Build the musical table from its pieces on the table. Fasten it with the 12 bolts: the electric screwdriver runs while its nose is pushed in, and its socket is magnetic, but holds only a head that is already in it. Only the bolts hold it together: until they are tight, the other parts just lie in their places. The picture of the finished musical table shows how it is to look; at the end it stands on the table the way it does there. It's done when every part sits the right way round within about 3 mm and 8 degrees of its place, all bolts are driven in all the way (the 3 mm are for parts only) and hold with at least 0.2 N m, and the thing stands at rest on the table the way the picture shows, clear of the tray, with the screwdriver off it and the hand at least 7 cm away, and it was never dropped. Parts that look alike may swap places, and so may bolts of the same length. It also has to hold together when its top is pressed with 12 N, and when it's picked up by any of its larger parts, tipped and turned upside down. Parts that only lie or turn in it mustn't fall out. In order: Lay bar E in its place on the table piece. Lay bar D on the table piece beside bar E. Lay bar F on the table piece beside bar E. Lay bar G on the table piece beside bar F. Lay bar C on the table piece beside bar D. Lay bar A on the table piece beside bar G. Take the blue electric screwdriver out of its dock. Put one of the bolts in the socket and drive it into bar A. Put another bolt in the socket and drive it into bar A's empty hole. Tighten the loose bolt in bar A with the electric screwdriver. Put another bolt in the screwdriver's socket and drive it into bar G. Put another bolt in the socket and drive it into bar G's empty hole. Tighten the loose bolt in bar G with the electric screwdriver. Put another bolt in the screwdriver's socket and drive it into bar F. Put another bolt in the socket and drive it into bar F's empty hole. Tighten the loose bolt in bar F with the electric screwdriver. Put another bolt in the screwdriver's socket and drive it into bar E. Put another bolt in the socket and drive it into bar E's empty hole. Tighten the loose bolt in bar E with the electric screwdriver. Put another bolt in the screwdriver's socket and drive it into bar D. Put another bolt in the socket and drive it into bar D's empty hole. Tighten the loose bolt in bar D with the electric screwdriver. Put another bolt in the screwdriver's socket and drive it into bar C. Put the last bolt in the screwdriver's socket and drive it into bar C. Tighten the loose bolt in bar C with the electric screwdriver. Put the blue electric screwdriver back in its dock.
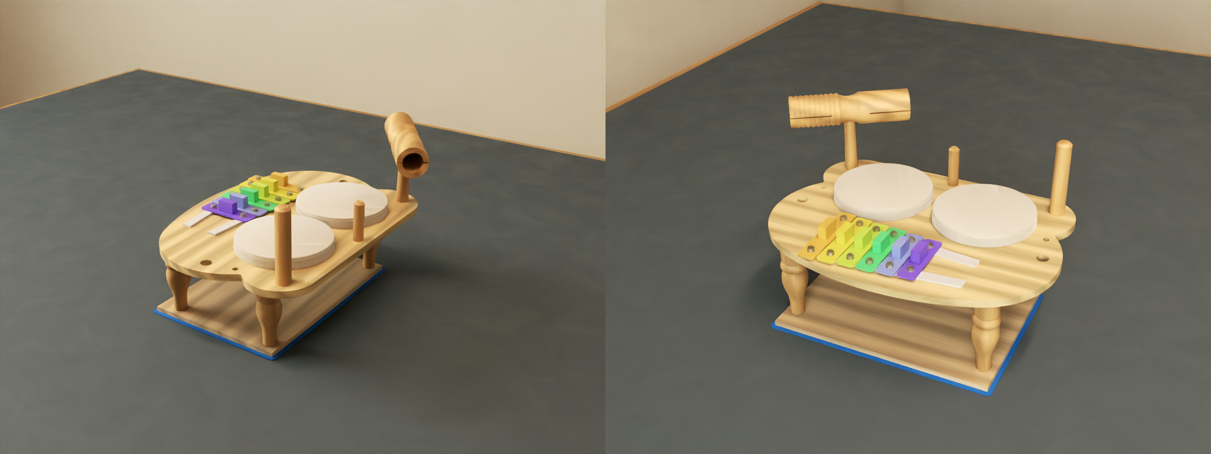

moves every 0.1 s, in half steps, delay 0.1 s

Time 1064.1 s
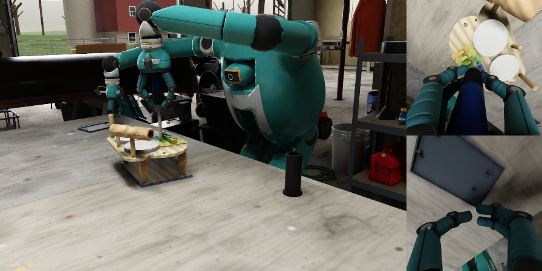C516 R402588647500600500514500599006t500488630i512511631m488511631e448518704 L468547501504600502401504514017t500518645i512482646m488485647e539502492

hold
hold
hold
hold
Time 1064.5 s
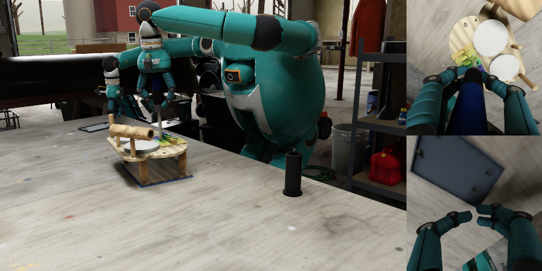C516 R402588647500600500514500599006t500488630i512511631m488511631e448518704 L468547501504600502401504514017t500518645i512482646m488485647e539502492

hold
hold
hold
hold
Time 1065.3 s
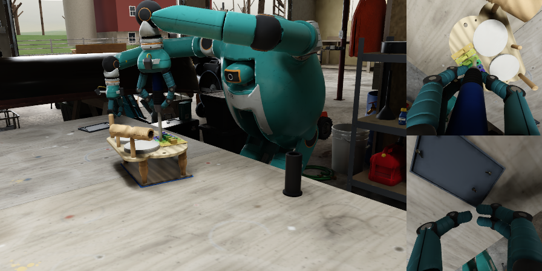C516 R402588647500600500514500599006t500488630i512511631m488511631e448518704 L468547501504600502401504514017t500518645i512482646m488485647e539502492

hold
hold
hold
hold
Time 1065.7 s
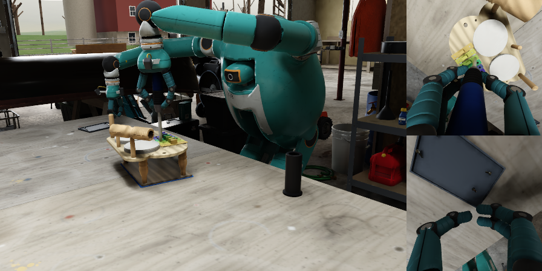C516 R402588647500600500514500599006t500488630i512511631m488511631e448518704 L468547501504600502401504514017t500518645i512482646m488485647e539502492

hold
hold
hold
hold
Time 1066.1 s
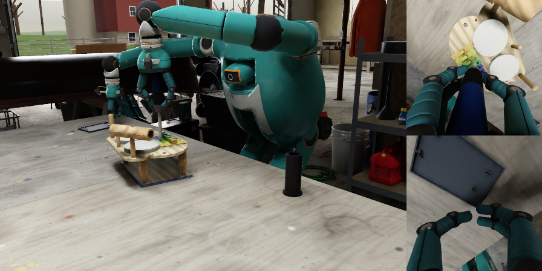C516 R402588647500600500514500599006t500488630i512511631m488511631e448518704 L468547501504600502401504514017t500518645i512482646m488485647e539502492

hold
hold
hold
hold
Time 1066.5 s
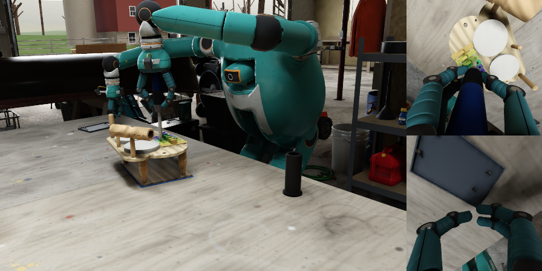C516 R402588647500600500514500599006t500488630i512511631m488511631e448518704 L468547501504600502401504514017t500518645i512482646m488485647e539502492

hold
hold
hold
hold
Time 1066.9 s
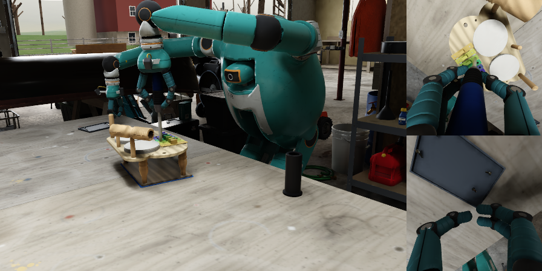C516 R402588647500600500514500599006t500488630i512511631m488511631e448518704 L468547501504600502401504514017t500518645i512482646m488485647e539502492

hold
hold
hold
hold
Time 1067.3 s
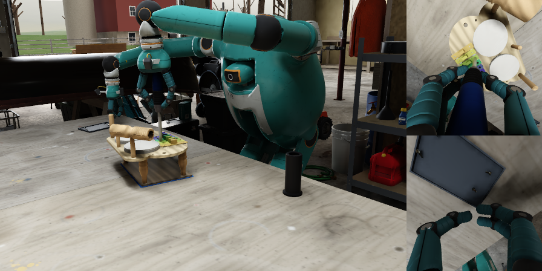C516 R402588647500600500514500599006t500488630i512511631m488511631e448518704 L468547501504600503401504514017t500518645i512482646m488485647e539502492

hold
hold
hold
hold
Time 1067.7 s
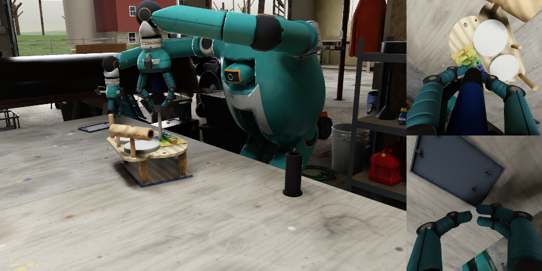C516 R402588647500600500514500599006t500488630i512511631m488511631e448518704 L468547501504600503401504514017t500518645i512482646m488485647e539502492

hold
hold
hold
hold
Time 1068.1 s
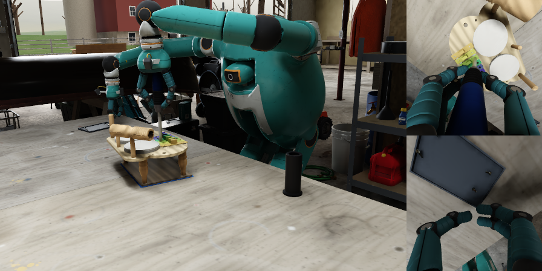C516 R402588647500600500514500599006t500488630i512511631m488511631e448518704 L468547501504600503401504514017t500518645i512482646m488485647e539502492

hold
hold
R498504502t500501500i500499500m500499500
R491512506500502500500
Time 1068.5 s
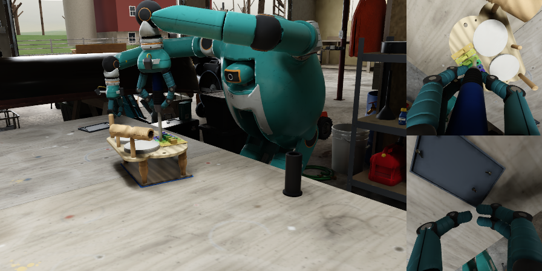C516 R402589647500600500514500599006t500488630i512511631m488511631e448518704 L468547501504600503401504514017t500518645i512482646m488485647e539502492

R484520509t500506500i500495500m500495500
R476528513500502500500t500505500i500495500m500495500
R478532513t500505500i500495500m500495500
R487526507t500500499i500499499m500499499
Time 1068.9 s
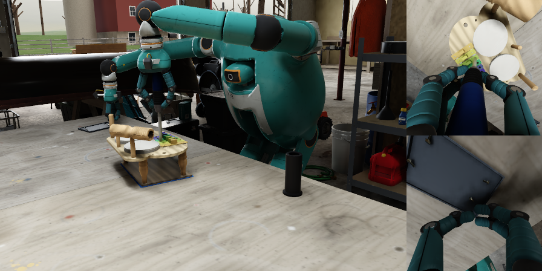C516 R397594649500600500515500599000t500493630i512507631m488507631e448522702 L468547501504600502401504514017t500518645i512482646m488485647e539502492

R492518502t500502498i500498498m500498498
R496512501i500498499m500498499
R498506498t500502499
R497504496
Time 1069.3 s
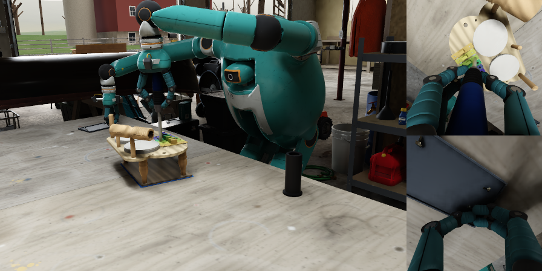C516 R396597650500600500515500599000t500494628i512505630m488505630e447524702 L468547501504600502401504514017t500518645i512482646m488485647e539502492

R493502495
R488502492
R485500487
R487498486
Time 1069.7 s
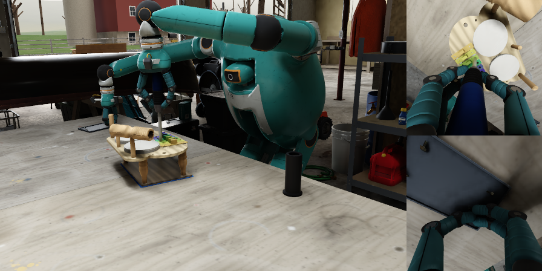C516 R393597647500600500515500599000t500494628i512505630m488505630e446526699 L468547501504600502401504514017t500518645i512482646m488485647e539502492

R490494490
R499486494
R508478498
R520472498
